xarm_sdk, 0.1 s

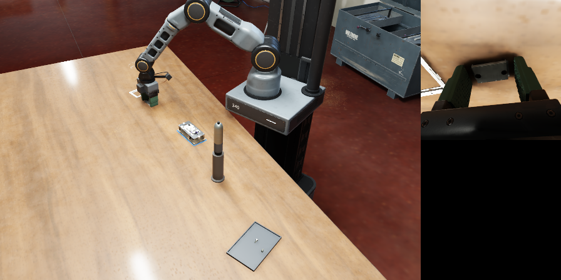R 310 -433 15, -1 0 -100, 20 98 -1, 61. Base. Camera 1279 721 934, -61 -50 -61, -63 77 0
arm.set_servo_cartesian([310.0, -433.4, 15.4, -179.6, -0.6, 168.2])
arm.set_gripper_position(550)
base.move(0.0, 0.0, 0.0)

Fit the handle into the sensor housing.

arm.set_servo_cartesian([309.7, -433.3, 13.2, -179.7, -0.5, 168.3])
